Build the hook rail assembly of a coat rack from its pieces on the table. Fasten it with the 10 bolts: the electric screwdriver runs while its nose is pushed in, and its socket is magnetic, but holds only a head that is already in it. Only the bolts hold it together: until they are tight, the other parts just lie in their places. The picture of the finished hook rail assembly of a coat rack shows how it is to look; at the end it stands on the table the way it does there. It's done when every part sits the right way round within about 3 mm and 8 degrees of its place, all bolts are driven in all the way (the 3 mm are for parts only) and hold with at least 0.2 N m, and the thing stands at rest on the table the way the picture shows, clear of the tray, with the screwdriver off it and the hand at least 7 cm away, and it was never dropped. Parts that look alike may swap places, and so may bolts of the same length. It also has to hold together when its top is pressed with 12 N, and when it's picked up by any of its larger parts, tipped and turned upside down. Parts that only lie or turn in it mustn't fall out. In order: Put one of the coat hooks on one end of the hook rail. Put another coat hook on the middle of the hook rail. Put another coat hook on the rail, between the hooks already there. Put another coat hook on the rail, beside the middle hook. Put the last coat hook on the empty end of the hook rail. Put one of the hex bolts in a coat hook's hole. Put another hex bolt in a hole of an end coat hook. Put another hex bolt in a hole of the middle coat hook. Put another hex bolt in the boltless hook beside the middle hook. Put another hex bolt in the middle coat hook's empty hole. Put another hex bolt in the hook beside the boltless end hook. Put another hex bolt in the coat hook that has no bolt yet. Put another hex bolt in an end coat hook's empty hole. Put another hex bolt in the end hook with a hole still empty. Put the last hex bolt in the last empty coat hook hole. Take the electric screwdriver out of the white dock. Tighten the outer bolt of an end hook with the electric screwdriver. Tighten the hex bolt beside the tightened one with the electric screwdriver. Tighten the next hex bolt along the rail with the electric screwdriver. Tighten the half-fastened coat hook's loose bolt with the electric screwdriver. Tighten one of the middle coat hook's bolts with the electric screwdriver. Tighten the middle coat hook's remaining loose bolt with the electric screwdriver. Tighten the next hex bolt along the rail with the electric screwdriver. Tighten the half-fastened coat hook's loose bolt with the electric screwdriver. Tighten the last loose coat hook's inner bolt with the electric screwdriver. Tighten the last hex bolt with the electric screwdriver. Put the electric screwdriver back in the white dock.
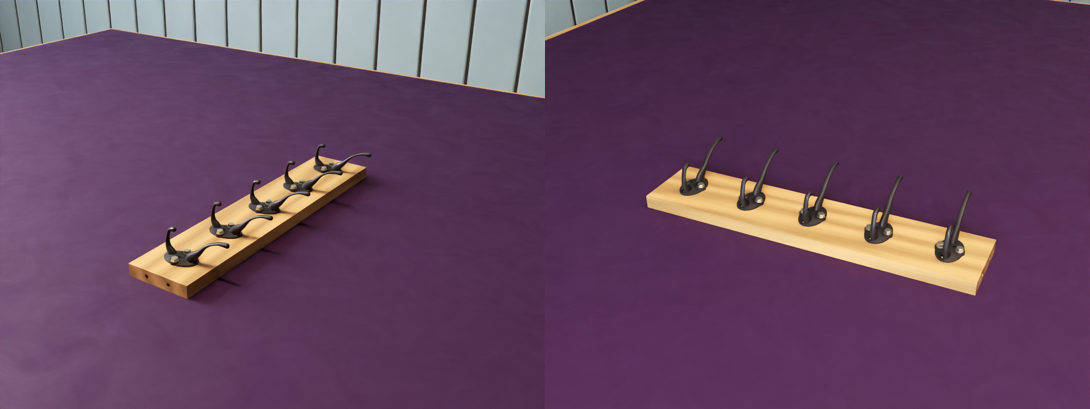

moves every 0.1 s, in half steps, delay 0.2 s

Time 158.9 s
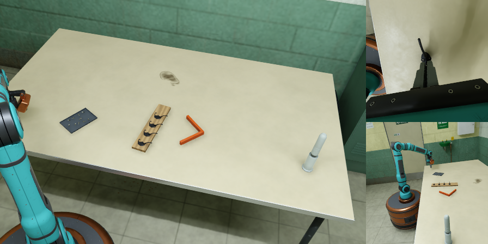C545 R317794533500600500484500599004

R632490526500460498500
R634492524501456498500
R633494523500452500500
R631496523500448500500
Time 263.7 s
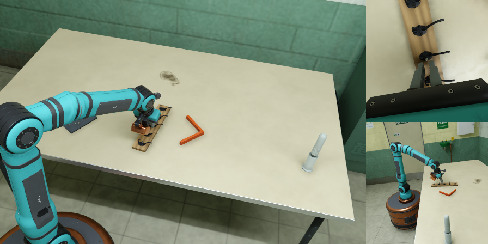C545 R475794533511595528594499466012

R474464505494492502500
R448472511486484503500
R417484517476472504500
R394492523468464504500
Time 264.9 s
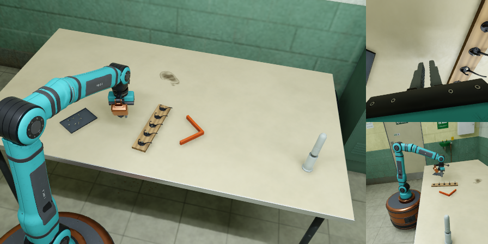C545 R441789541504599490600497508012

R390500529451460490500
R391500530452460487500
R388500527452462485500
R387498527455464483500
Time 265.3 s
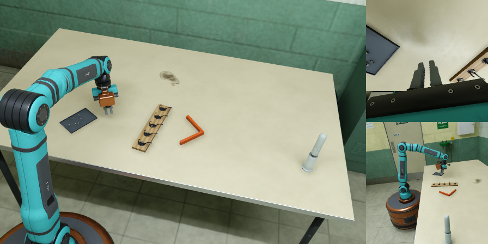C545 R423790545514593465595497531012

R383498526458464481500
R385500526463466481500
R391502524467470481500
R402504522473474482500
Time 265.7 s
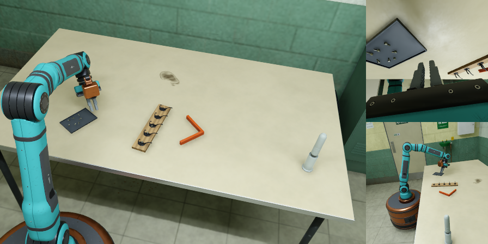C545 R405790550531580448586499551012

R418508518481478486500
R435512513486484492500
R461514507
R480514501
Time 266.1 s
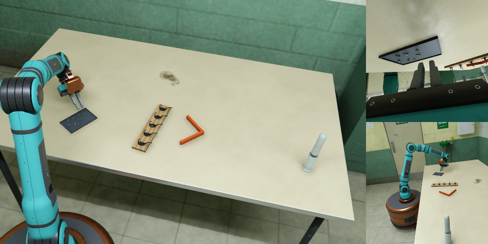C545 R389791554547567443577500564012

R493510499
R499504499500500500500
hold
hold
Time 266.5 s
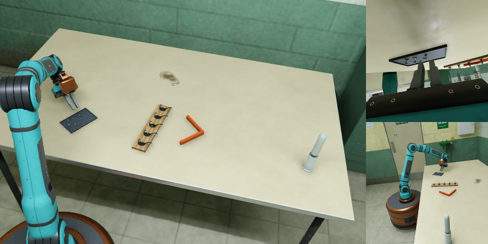C545 R384793555551564442574501567012

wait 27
R501498496
R504500493
R507502490499500499500
R511504488497500497500
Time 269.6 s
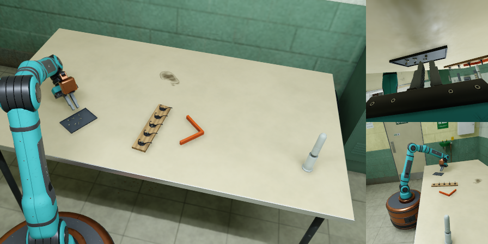C545 R384794555551564442574501567012

R513506485496500496500
R516510482494500495500
R516512479495500493500
R515514481495500493500
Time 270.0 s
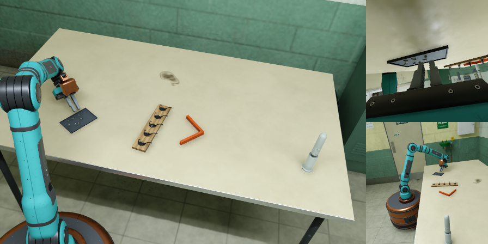C545 R386795553552562441575501567012

R511514485
R505514491
R501512496
R500508497
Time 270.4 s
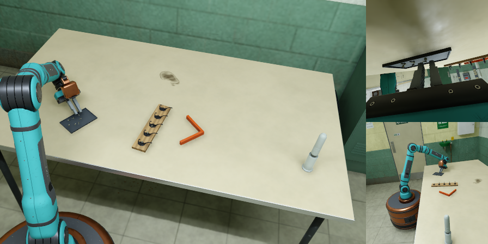C545 R388797551554559440575500567012

hold
hold
R501498499500500500497
hold
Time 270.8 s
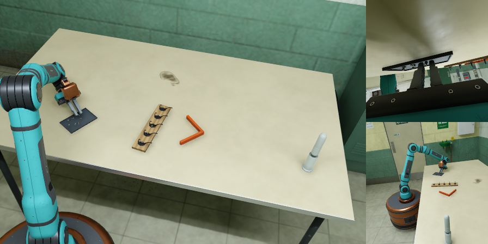C545 R388799551554559439575500567012

R500498497500500500508
R500498497500500500497
R500498497500500500497
hold
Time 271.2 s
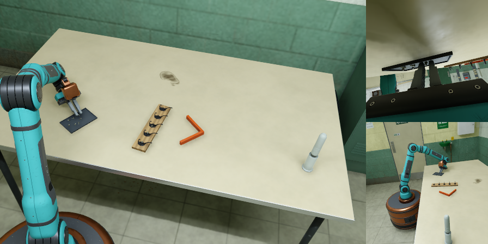C545 R388799551554559439575500567010

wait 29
R499486499
R499472499
R503450500506502503500
R510432498512508505500
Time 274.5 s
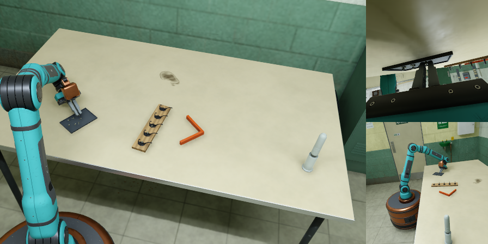C545 R388799551554558439575501567006

R537430498518516510500
R569444494525524514500
R599464494531532518500
R613476495537534521500
